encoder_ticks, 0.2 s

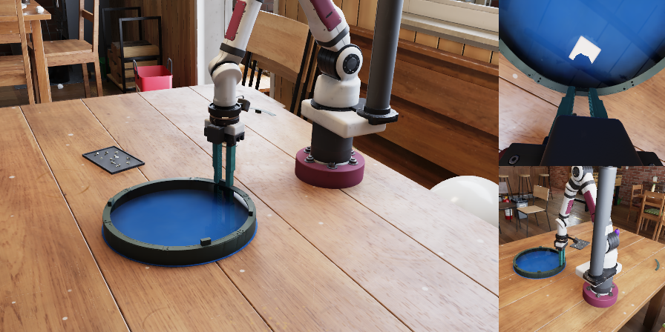R joints -1 28 131 -6 24 -32, 295 5 48, 0 0 -100, 46 -89 0, 21. Camera 787 1018 585, -44 -80 -41, -88 47 3
2037,2363,3542,1977,2323,1685,21

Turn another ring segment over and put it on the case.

2037,2365,3542,1978,2321,1686,32
